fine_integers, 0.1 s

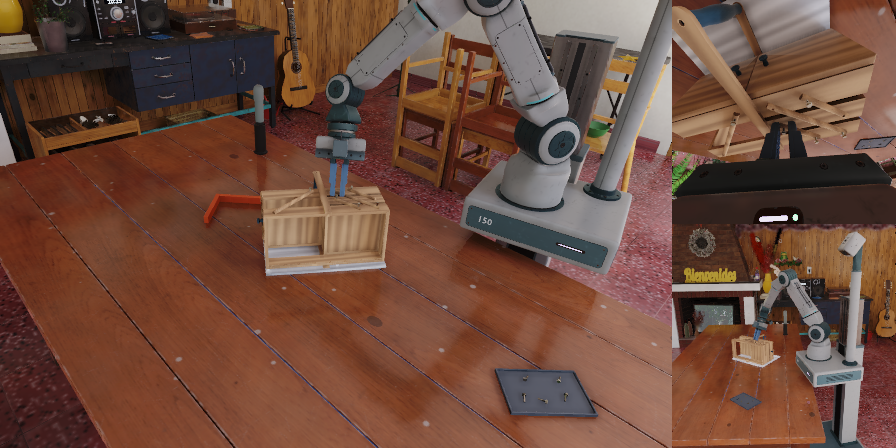R 399 -358 171, 38 20 -90, -49 87 -1, 11. Base. Camera 1234 162 679, -73 -45 -52, -55 83 4
39864,-35780,17082,-6955,26187,1425,1108,0,0,0

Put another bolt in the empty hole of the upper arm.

39868,-35795,17083,-6955,26185,1412,2108,1,-2,-1
